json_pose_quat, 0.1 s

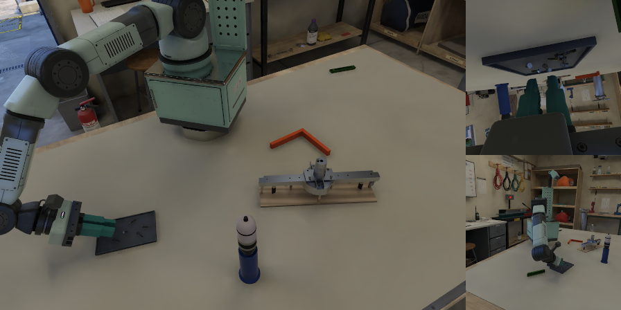R 495 -49 40, -42 73 -54, -86 -51 0, 12. Camera 799 422 670, -68 -28 -68, -32 94 -7
{"arm": {"position": [0.495, -0.049, 0.040], "rotation": [0.240, -0.762, 0.436, 0.414], "gripper": 0.012}}

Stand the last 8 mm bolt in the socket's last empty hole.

{"arm": {"position": [0.495, -0.049, 0.034], "rotation": [0.240, -0.760, 0.435, 0.418]}}
